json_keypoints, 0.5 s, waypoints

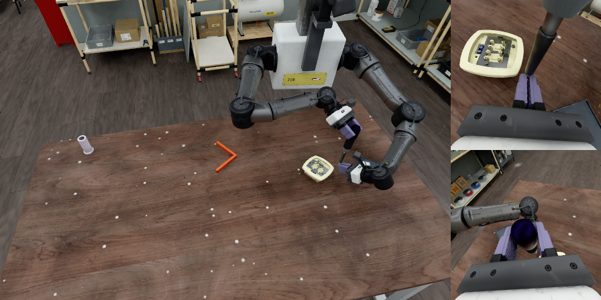R 502 101 1018, 69 58 -43, 64 -77 0, 37. L 516 113 811, -67 -57 -48, -64 77 0, 3. Base. Camera 1287 -385 1824, -66 -1 -75, 1 100 -2
{"right": {"points": [418.3, 31.9, 1070.0, 483.2, 123.1, 1018.3, 519.8, 79.5, 1018.6]}, "left": {"points": [597.1, 180.9, 868.4, 509.2, 121.7, 811.1, 523.8, 104.3, 811.2]}, "base": [0.0, 0.0, 0.000]}

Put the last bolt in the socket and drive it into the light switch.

{"right": {"points": [417.5, 32.3, 1071.1, 486.2, 119.6, 1019.9, 516.3, 83.1, 1019.9]}, "left": {"points": [597.1, 181.0, 876.4, 510.0, 120.7, 819.1, 522.9, 105.4, 819.2]}, "base": [-0.2, 0.0, 0.000]}
